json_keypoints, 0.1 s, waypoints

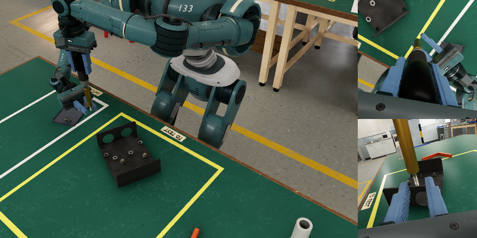R 426 -119 117, 18 98 0, 98 -18 0, 24. L 428 -108 284, 0 0 -100, 33 -94 0, 36. Base. Camera 961 697 867, -59 -47 -65, -62 79 -1
{"right": {"points": [404.8, -237.0, 116.3, 404.3, -115.0, 116.7, 447.5, -122.8, 116.7]}, "left": {"points": [428.1, -107.8, 404.3, 437.3, -134.4, 284.3, 418.7, -81.6, 284.2]}, "base": [0.0, 0.0, 0.000]}

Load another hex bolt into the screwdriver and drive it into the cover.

{"right": {"points": [403.8, -241.1, 120.9, 401.3, -118.6, 117.9, 450.1, -127.8, 113.9]}, "left": {"points": [429.3, -81.8, 419.8, 432.5, -91.5, 299.9, 425.9, -72.6, 299.8]}, "base": [0.1, -0.3, 0.000]}
